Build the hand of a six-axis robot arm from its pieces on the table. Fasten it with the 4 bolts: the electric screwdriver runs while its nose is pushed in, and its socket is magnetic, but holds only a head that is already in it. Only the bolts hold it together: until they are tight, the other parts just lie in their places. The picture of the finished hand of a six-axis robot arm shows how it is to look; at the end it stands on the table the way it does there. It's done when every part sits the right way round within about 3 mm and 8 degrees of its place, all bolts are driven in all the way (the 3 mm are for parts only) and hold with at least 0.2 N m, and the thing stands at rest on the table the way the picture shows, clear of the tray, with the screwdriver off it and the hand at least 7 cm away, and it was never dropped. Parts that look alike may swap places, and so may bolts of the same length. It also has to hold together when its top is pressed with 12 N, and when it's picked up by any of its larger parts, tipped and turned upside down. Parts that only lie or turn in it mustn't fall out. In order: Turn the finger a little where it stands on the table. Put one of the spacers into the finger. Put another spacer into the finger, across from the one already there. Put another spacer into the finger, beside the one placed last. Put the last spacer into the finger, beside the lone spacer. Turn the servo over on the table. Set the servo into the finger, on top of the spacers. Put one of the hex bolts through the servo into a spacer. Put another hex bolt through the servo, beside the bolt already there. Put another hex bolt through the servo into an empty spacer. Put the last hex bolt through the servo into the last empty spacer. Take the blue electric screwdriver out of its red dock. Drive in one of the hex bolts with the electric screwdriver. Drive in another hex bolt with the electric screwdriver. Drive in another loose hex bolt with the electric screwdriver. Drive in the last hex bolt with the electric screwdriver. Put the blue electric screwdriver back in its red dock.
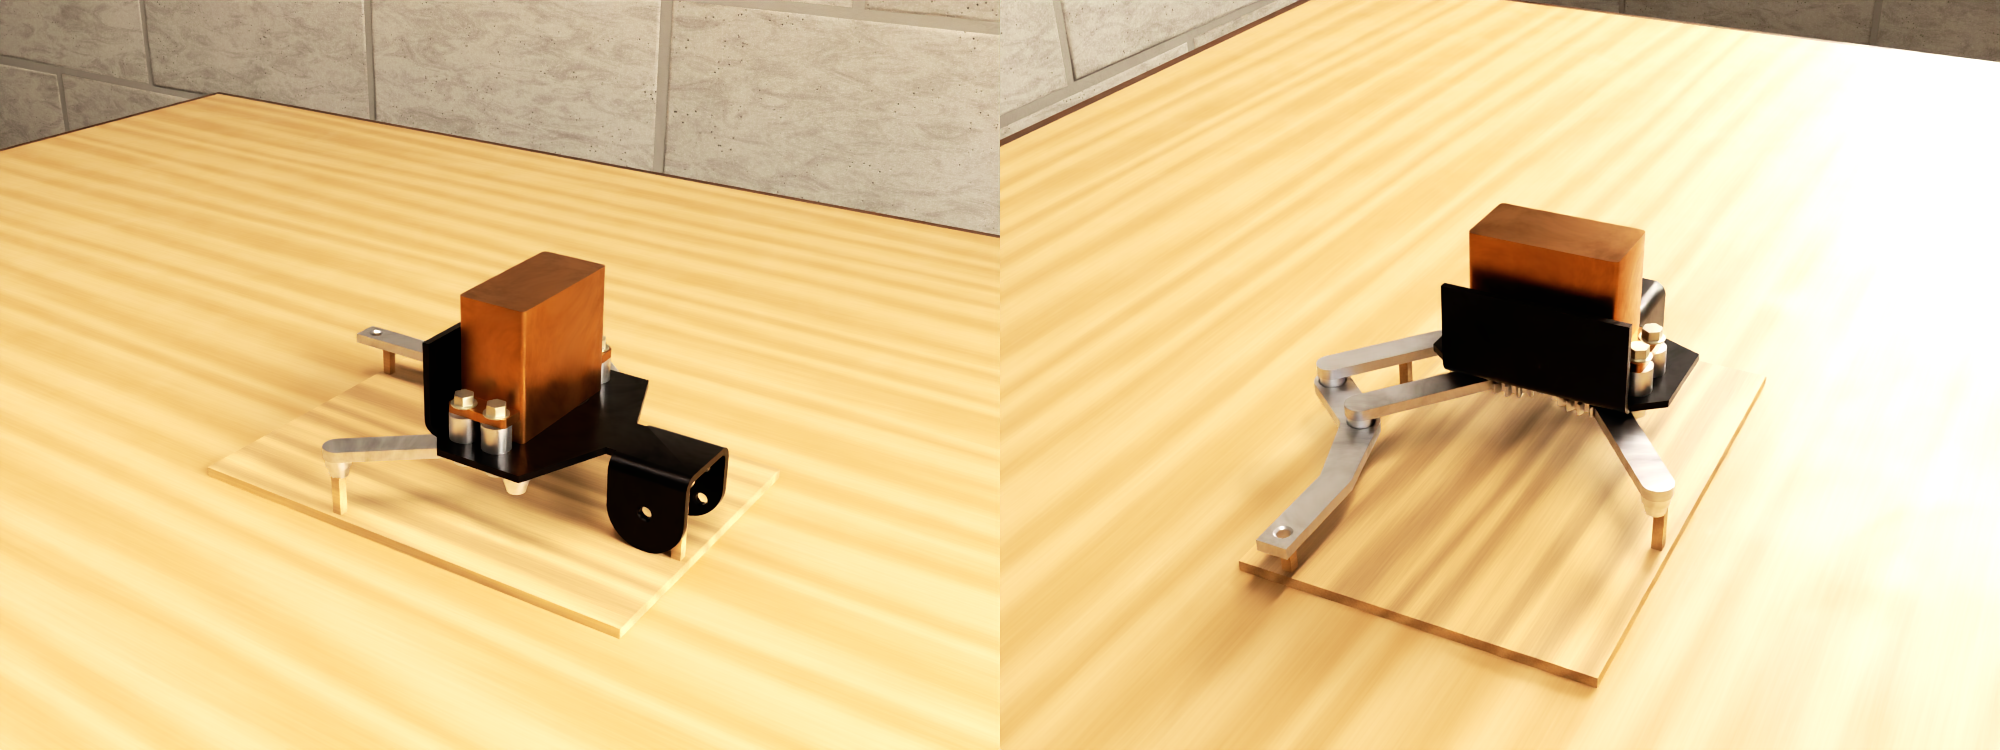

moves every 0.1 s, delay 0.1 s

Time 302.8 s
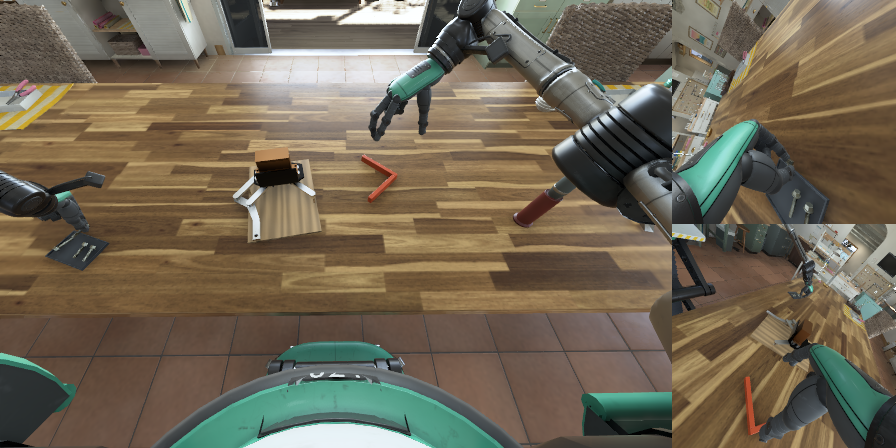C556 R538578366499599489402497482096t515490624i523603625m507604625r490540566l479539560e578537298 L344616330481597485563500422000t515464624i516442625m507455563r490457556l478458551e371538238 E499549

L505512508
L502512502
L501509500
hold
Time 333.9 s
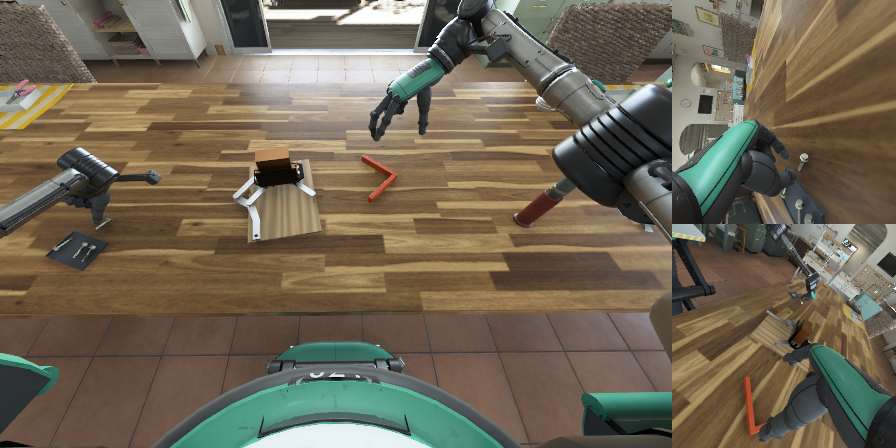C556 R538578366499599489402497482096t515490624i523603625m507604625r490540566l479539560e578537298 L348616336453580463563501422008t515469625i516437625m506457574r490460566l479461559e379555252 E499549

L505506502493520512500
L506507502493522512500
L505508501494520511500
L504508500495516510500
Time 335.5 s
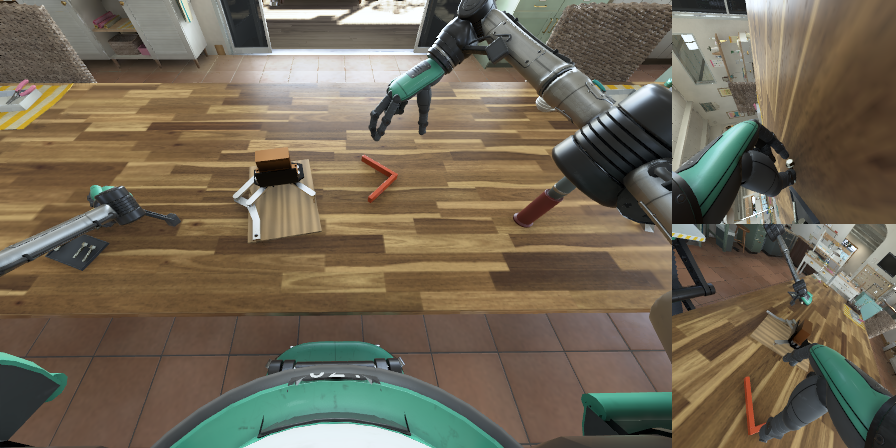C556 R538578366499599489402497482096t515490624i523603625m507604625r490540566l479539560e578537298 L350622337424561478527500404008t515469625i516437625m506457574r490460566l479461559e378556248 E499549

L500503499
hold
L500499500
Lt501500500i500500501
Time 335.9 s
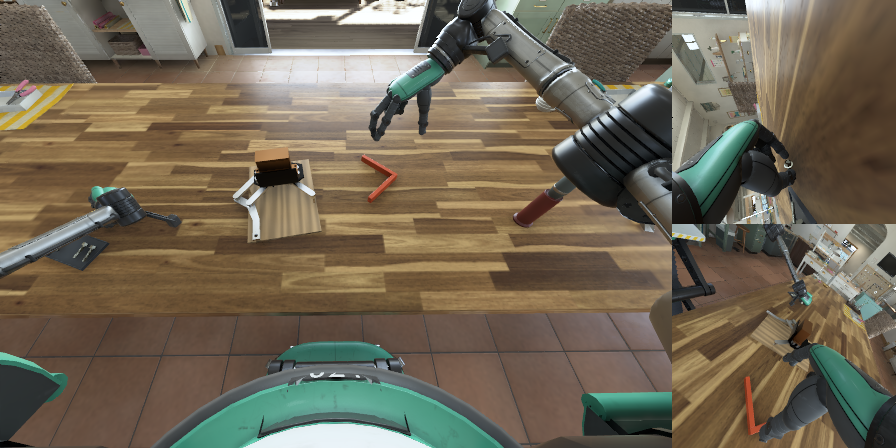C556 R538578366499599489402497482096t515490624i523603625m507604625r490540566l479539560e578537298 L349623337424561479527500404007t514469625i515437625m506457574r490460566l479461559e378556248 E499549

hold
hold
hold
hold
hold
hold
Li500500499
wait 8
Lt500495500i500502501
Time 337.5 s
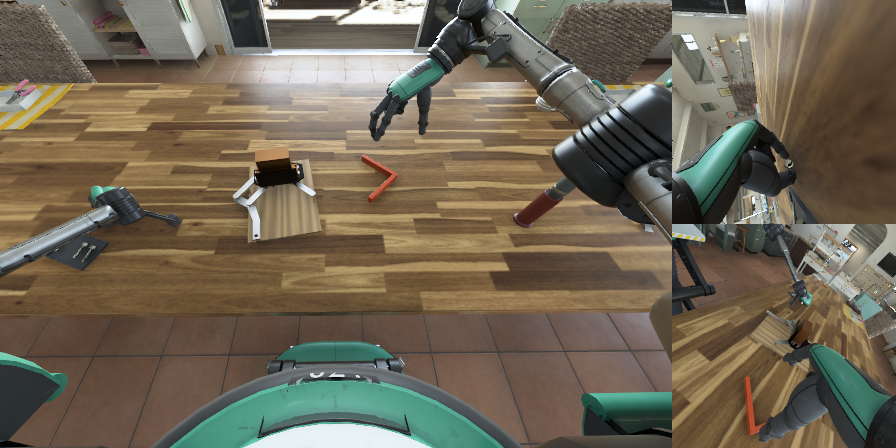C556 R538578366499599489402497482096t515490624i523603625m507604625r490540566l479539560e578537298 L350623337424561478527500404007t515469625i516437625m506456574r490460566l479461559e378556248 E499549

Lt500494500i500503501
Lt500494500i500505500
Lt500495500i501507500
Lt500497499i500504499
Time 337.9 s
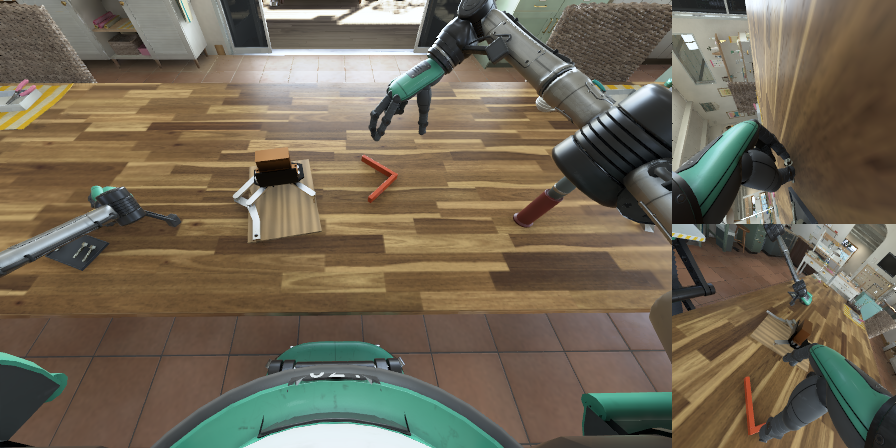C556 R538578366499599489402497482096t515490624i523603625m507604625r490540566l479539560e578537298 L350623337424561478527500404002t515465625i515440626m506456574r490460566l479461559e378556248 E499549

Lt501493497i501508497m500500498r500500499l500499499
Lt501489496i502511496m500500497r500500497l501500497
Lm500500497l501500497
Lm500500497r500500497
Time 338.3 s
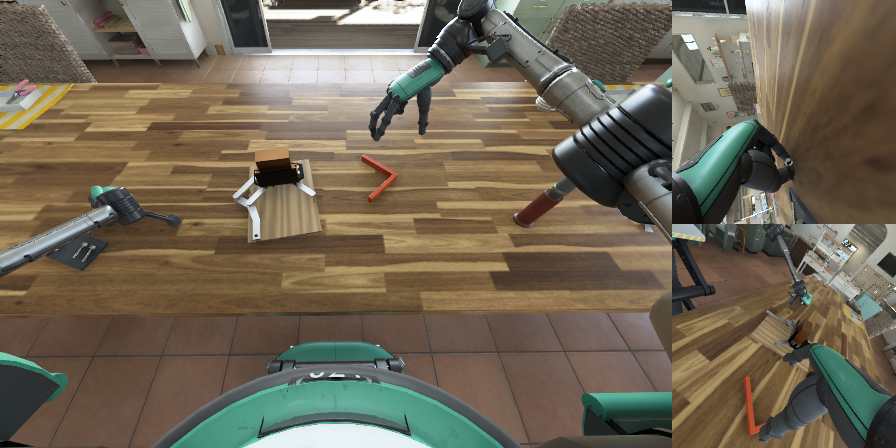C556 R538578366499599489402497482096t515490624i523603625m507604625r490540566l479539560e578537298 L350623337424561478527500404000t515463624i516442626m506456572r490460564l479461557e378556248 E499549

Lm500500497r500500497l500500498
Lm500500497l500500498
Lm500500497r500500497l500500498
Lm500500497l500499498
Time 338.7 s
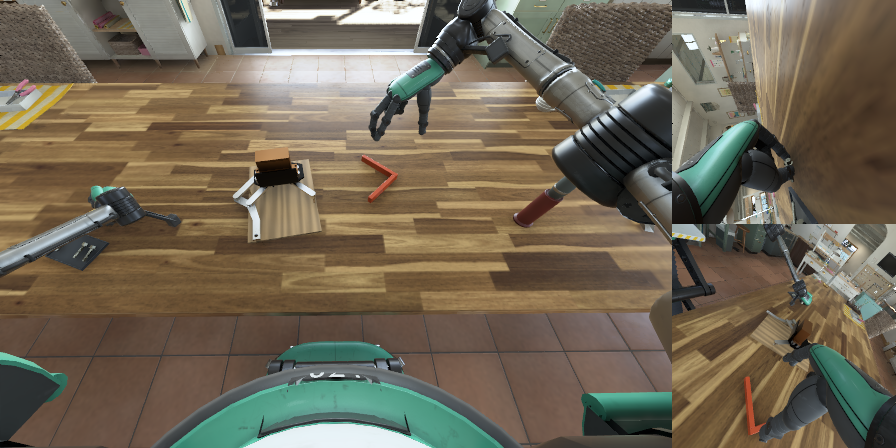C556 R538578366499599489402497482096t515490624i523603625m507604625r490540566l479539560e578537298 L350623337424561478527500404000t515463624i516442626m506456568r490460561l479461555e378556248 E499549

Lm500500497r500499497l500499498
Lm500500497l500499498
Lm500500497
Lm500499498r499499499l500499499
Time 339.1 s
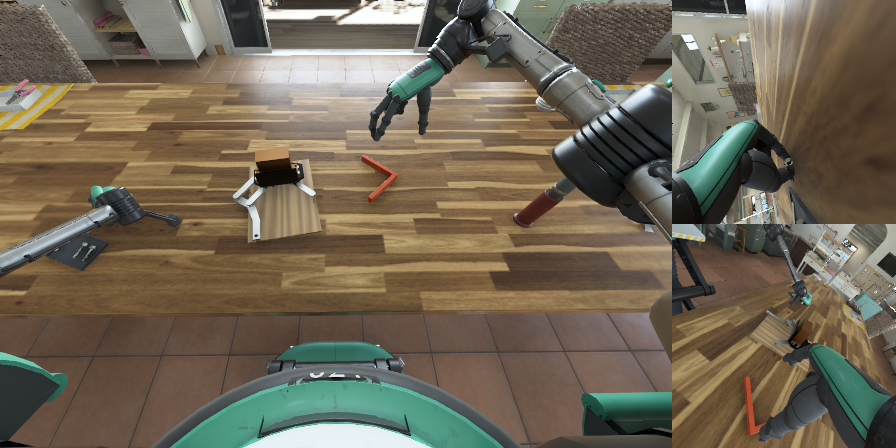C556 R538578366499599489402497482096t515490624i523603625m507604625r490540566l479539560e578537298 L350623337424561478527500404000t515463624i516442626m507456564r491459557l479460552e378556248 E499549

hold
Lt502490497r499499499l500499499
Lr500499499
hold
Lr500499499
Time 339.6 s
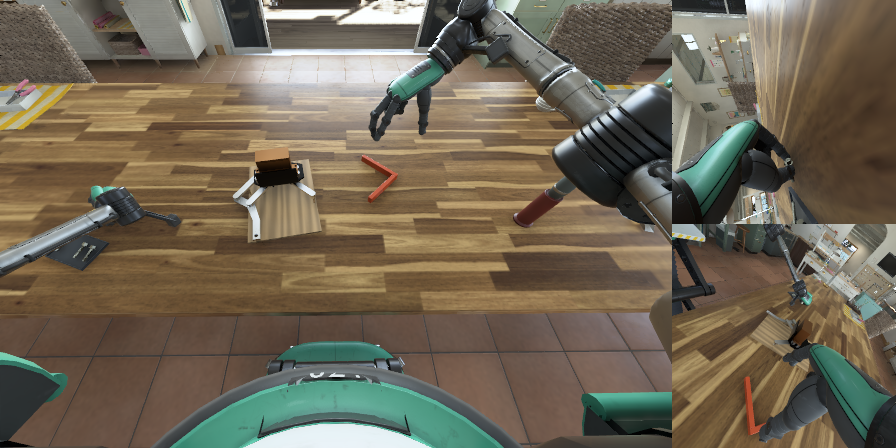C556 R538578366499599489402497482096t515490624i523603625m507604625r490540566l479539560e578537298 L350623337424561478527500404000t515463624i516442626m507455563r490458556l478458551e378556248 E499549

Lt501490497
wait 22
L500499500
L500491500
L501480500501501499500
L509469502502503495500
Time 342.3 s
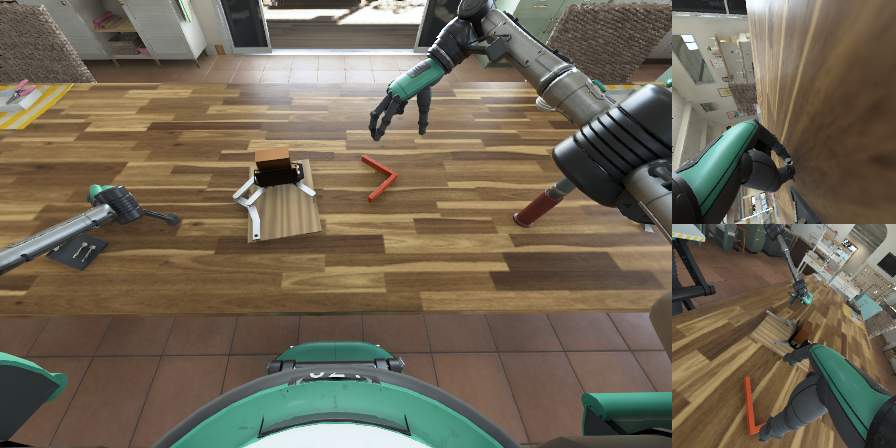C556 R538578366499599489402497482096t515490624i523603625m507604625r490540566l479539560e578537298 L350621337424561479527500404000t515463624i516442626m507455563r490457556l478458551e378556248 E499549

L519464504503506490500
L532466509505510484500
L541473512506514479500
L546479513507515475500
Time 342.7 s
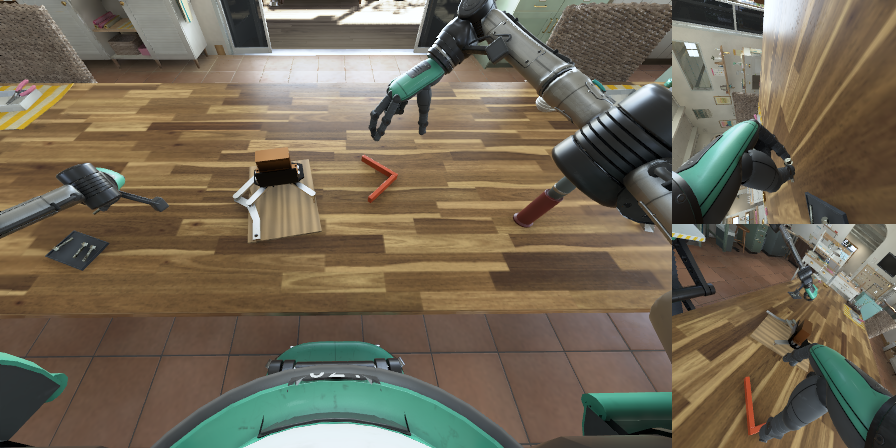C556 R538578366499599489402497482096t515490624i523603625m507604625r490540566l479539560e578537298 L359608340433574490516501401000t515463624i516442626m507455563r490457556l478458551e374546244 E499549

L547481513507516474500
L548482514507516474500
L549483514507516474500
L549483514508516473500
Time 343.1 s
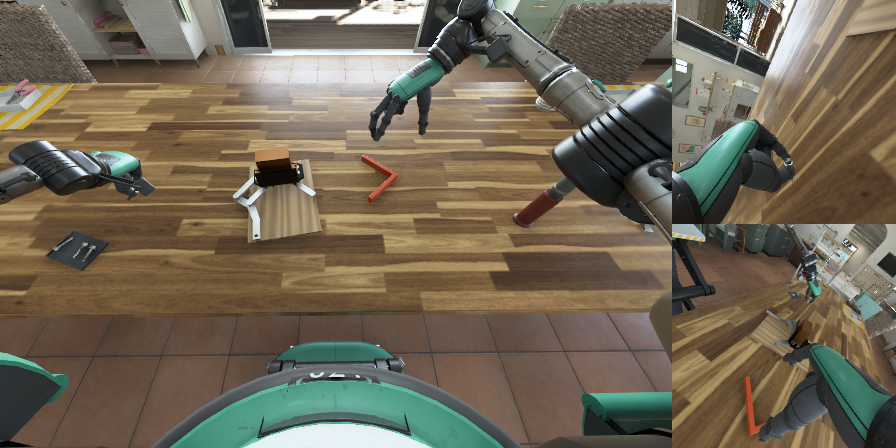C556 R538578366499599489402497482096t515490624i523603625m507604625r490540566l479539560e578537298 L380602346462592509496508400000t515463624i516442626m507455563r490457556l478458551e371537239 E499549

L547484514508516473500
L546484515508516473500
L547484516508516473500
L547485517508516474500
